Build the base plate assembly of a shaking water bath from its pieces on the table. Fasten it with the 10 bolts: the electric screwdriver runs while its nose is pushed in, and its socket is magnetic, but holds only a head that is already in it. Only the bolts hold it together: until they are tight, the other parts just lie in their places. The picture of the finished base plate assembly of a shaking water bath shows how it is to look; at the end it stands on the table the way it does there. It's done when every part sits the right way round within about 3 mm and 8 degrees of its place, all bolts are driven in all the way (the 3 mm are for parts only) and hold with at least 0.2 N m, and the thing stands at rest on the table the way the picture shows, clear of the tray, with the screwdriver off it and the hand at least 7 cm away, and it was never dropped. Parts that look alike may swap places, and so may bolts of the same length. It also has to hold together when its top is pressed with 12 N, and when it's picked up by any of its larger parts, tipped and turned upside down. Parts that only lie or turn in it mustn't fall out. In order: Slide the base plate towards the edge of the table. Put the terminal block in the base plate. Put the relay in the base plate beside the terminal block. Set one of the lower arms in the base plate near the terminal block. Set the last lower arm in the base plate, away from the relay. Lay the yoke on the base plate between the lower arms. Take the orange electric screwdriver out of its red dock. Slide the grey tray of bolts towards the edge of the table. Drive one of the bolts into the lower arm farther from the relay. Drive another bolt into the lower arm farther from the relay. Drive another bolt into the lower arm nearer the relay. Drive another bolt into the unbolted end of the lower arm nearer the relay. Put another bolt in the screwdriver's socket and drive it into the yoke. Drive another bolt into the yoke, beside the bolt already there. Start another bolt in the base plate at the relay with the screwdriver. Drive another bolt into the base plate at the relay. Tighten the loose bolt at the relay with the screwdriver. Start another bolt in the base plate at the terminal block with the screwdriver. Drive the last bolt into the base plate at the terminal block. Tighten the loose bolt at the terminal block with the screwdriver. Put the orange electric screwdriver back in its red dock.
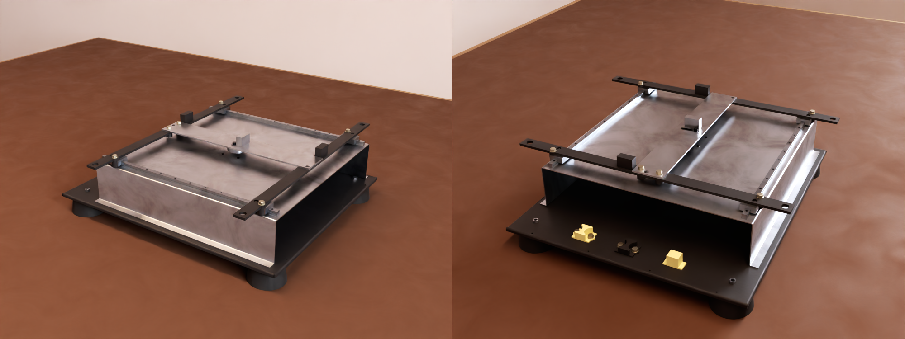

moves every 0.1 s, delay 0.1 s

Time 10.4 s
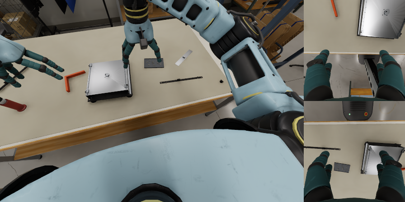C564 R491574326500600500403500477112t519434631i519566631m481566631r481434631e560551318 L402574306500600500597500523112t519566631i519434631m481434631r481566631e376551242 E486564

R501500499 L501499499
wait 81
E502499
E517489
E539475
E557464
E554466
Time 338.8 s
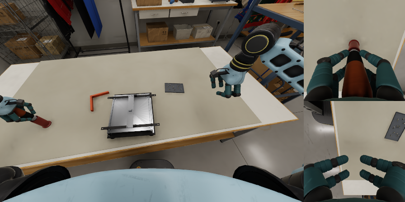C556 R576593321501600500484500599021t519481609i519519609m481519609r481481609e620559263 L335625309500600500513500401022t519519631i519481631m481490632r481510632e373557243 E500555

Lt500498499i500503499m500503498r500497498
Lt500488495i500518493m500516491r500484491
Lt500479491i500531485m500528482r500473482
Lt500475488i500537479m500532477r500468477
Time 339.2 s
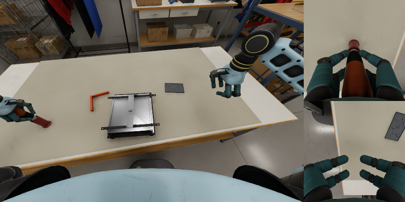C556 R576593321501600500484500599021t519481609i519519609m481519609r481481609e620559263 L335625309499600500513500401019t519517630i519482631m481494630r481506630e373557243 E500555

Li500535479m500532476r500469477
Lm500531477
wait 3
L500498499
L501497499
L501494499
L501489499
L500483499
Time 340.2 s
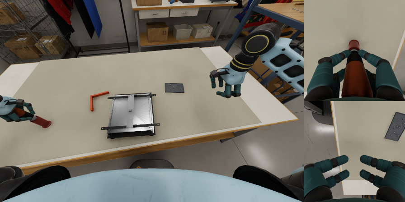C556 R576593321501600500484500599021t519481609i519519609m481519609r481481609e621559263 L336624309500600500513500401016t519516630i519484630m481495630r481505629e373557243 E500555

L500472499i501534479
L499463499i501534479
L499456499i501534479
L500454500t499478489i501534479
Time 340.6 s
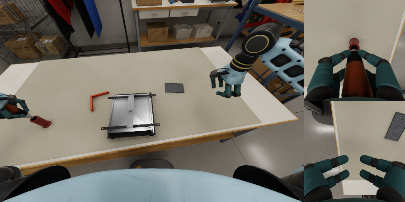C556 R576593321501600500484500599021t519481609i519519609m481519609r481481609e621559263 L335615309499600500513500401015t519516630i519484630m481495630r481505629e373555242 E500555

L501455500i501534479
L502459499i501534479
L503469498i501534479
L503479498i501534479
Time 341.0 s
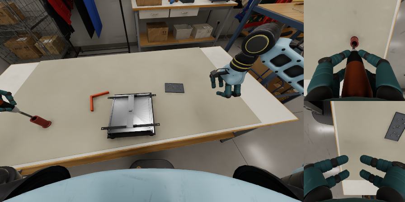C556 R576593321501600500484500599021t519481609i519519609m481519609r481481609e621559263 L335601309499600500513500401015t519515630i519484630m481495630r481505629e373554243 E500555

L502488499i501534479
Li501534479
Li501534479
Li501534479
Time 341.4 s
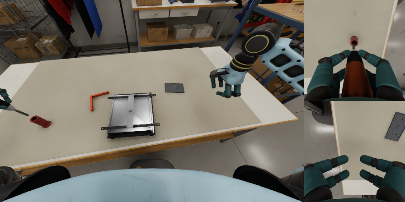C556 R576593321501600500484500599021t519481609i519519609m481519609r481481609e621559263 L335597309500600500513500401015t519515630i519484630m481495630r481505629e373554243 E500555

Li502534479
Li502534479
Li502534479
Li502534479
Li502534479
Li502534479
Li502534479
Li502534479
Li502534479
Li502534479
Li502534479
Li502534479
Li502534479
Li502534479
Li503534479
Li503534479
Li503534479
Li503534479
Li503534479
Li503534479
Li503534479
Li503534479
Li503534479
Li503534479
Li503534479
Li503534479
Li503535479
Li504535479
Li504534479
Li504534479
Li504534479
Li504534479
Li504534479
Li504534479
Li504534478
Li504534478
Li504534478
Li504534478
Li504534478
Li504534478
Li504534478
Li505534478
Lt498478490i505534478
Li505534478
Li505534478
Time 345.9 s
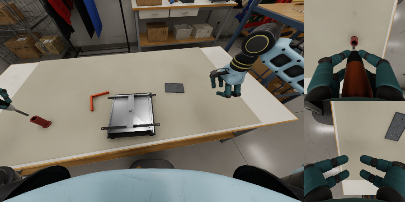C556 R576593321501600500484500599021t519481609i519519609m481519609r481481609e621559263 L335597309500600500513500401015t519516630i519484630m481495630r481505629e373554243 E500555

Li505534479
Lt499478489i505534478
Li505534478
Li505534478
Li505534479
Li505534479
Li505534479
Li505534478
Li505534478
Li505534478
Li505534479
Li505534479
Li505534478
Li505534478
Li505534478
Li505534478
Li505534478
Li505534478
Li505534478
Li505534478
Li505534478
Li505534478
Li505534478
Li505534478
Li505534478
Li505534478
Li505534478
Li505534478
Li505534478
Li505534478
Li505534478
Li505534478
Rt500495500i500505500m500505500r500495500 L502497499t499475487i505538474m500534472r500466473
R502502503500504501500t500485508i500516509m500516508r500484509 L507497499t499472485i505541469m500538467r500463468
R502505508500510502500t500478518i500528522m500527522r500472522 L513497500t499471484i505542468m500539466r500462467
R504511517500520504500t500474520i500525520m500525520r500475520 L525497501i505542467r500462466
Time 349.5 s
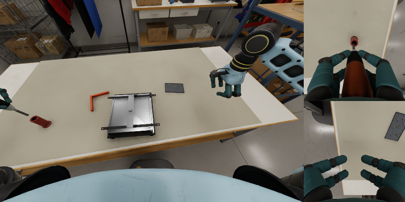C556 R576593322500600500485500599031t519476611i519523611m481524611r481477610e621559263 L336597309500600500513500401015t519516630i519485630m481495630r481505629e373554243 E500555

R506516525500529506500 L536496502500501499500i505542467
R508521535501540508500t500489505i500511504m500510504r500489504 L548495503i505542467m500539465
R509525543503547509500i500506502r500494502 L556495503499502499500i505542467
R510529547505552509500 L562495504i505542467
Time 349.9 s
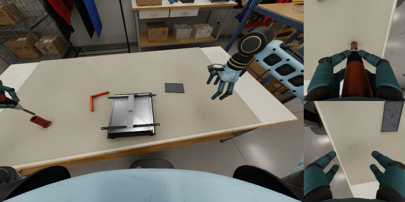C556 R577599332493600501523501597085t519449631i519550630m481550631r481450630e618563267 L349596310499600500512500401014t519515630i519485630m481495630r481504629e372551238 E500555

R509530548507554509500 L565495504499502500500i505542467
R508529546508553508500m500501500 L564494504i505542467
R507526544509552507500e492510509 L562494505500502499500i505542467
R506526545511552505500 L562495507i505542467
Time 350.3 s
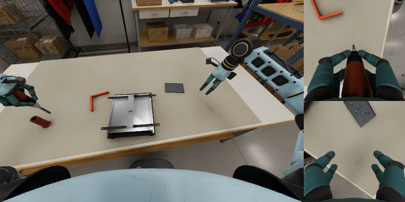C556 R579608347487599511571501571088t519448631i519552631m481552631r481448631e615566270 L367595312498600499510499401014t519515630i519485630m481495630r481504629e372550236 E500555

R506526547512553503500 L563495508499502499500i505542467
R506528547512554502500 L564495508499502499500i505542467
R506528547512554501500 L564495508i505542467
R504527544512549499500 L563496507500502499500i505542467e506513532
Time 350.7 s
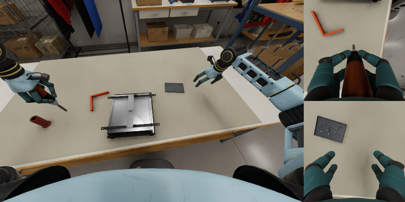C556 R582617364496596528599500515088t519448631i519552631m481552631r481448631e610570276 L389593315498600498508498400014t519515630i519485630m481495630r481505629e373553242 E500555

R502523540511543497500 L562497505i505542467
R502517530509533497500 L560497504500502499500i505542467
R501510519506523497500 L558495502i505542467e513514538
R502504509504513498500 L558493503499502499500i505542467
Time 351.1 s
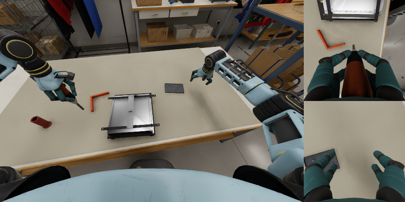C556 R584628378515592536593500463088t519448631i519552631m481552631r481448631e599575285 L410594317498600498506498400013t519515630i519485630m481495630r481505629e375559253 E500555

L561492503i505542467e519506544
R501499500e498500502 L563492505499502500500i505541467e523497546
L563491507500502500500i505541467e525487545
L562493508i505541467e528481543
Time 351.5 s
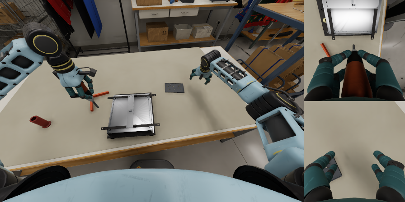C556 R584627380521591536588499452088t519448631i519552631m481552631r481448631e596575287 L431591318499600497504497400013t519515630i519486630m481495630r481505629e381561268 E500555

L562496508500502499500i505541467e530479540
L563496506i505541467e535481539
Re498499501 L564495505500502499500i505541467e539479538
L564495505i505541467
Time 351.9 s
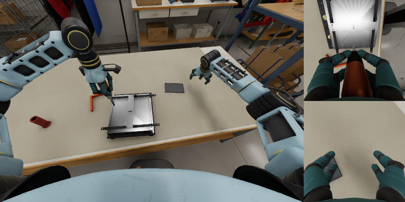C556 R584629380521591537588499452088t519448631i519552631m481552631r481448631e596575287 L455591321498600497502497400013t519515630i519486630m481495630r481505629e395555285 E500555

L561496506500501500500i505541467e546487533
L557494506500501499500i505541467
L550494504500502499500i505541467
L538495502i505541467
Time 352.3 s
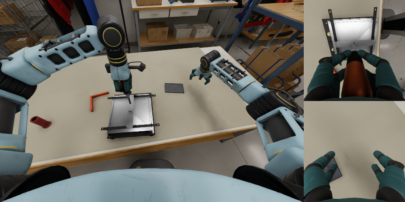C556 R584629380521591537588499452088t519448631i519552631m481552631r481448631e596575286 L476589323498600496500496400013t519515630i519486630m481495630r481505629e410550295 E500555

L526497501i505541467
L514498500i505541467
Li506541467
Li506541467
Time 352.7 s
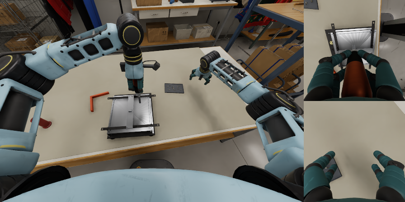C556 R584629380521591537588499452088t519448631i519552631m481552631r481448631e596575287 L485589324498600496499496400013t519515630i519486630m481495630r481505629e416550298 E500555

Li506541467
Li506541467
Li506541467
Li506541467
Li506541467
Li506541467 B500498502
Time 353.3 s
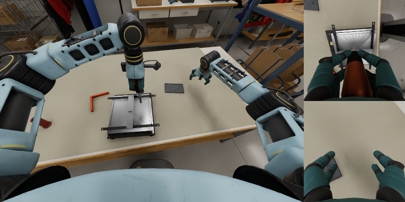C556 R584629380521591537588499452088t519448631i519552631m481552631r481448631e596575287 L485589324498600496499496400013t519515630i519486630m481495630r481505629e416550298 E500555

Li506541467 B499492512
Li506541467 B499481528
Li506541467 B498470544
Li506541467 B498460557
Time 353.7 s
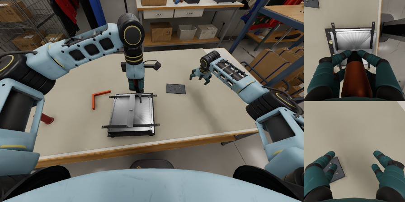C556 R585628380521591537588499452088t519448631i519552631m481552631r481448631e597575285 L485589324499600496499496400013t519515630i519486630m481495630r481505629e417550299 E500555

Li506541467 B498454566
Li506541467 B499451571
Li506541467 B499451571
Li506541467 B499454567
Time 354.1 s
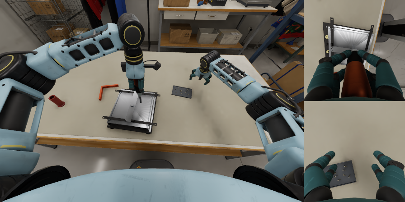C556 R584629381520591537588500452088t519448631i519552631m481552631r481448631e595575287 L485589324498600496499496400013t519515630i519486630m481495630r481505629e416550298 E500555

Li506541467 B499460558
Li506541467 B499469546
Li506541467 B499479531
Li506541467 B499490515
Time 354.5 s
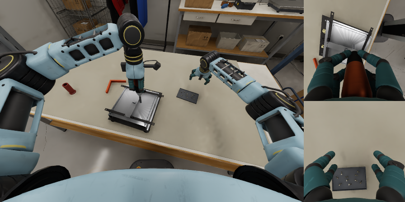C556 R583629381520591537588500452088t519448631i519552631m481552631r481448631e594575286 L484589324498600496499496400013t519515630i519486630m481495630r481505629e415550299 E500555

Li506541467
Li506541467
Li506541467
Li507541467
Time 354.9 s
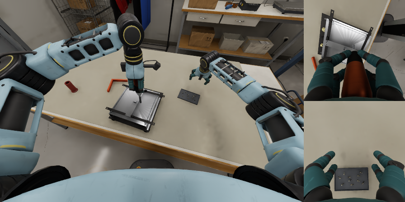C556 R584629380521591537588499452088t519448631i519552631m481552631r481448631e596575287 L485589324499600496499496400013t519515630i519486630m481495630r481505629e416550298 E500555

Li507541467
Li507541467
Li507541467
Li507541467
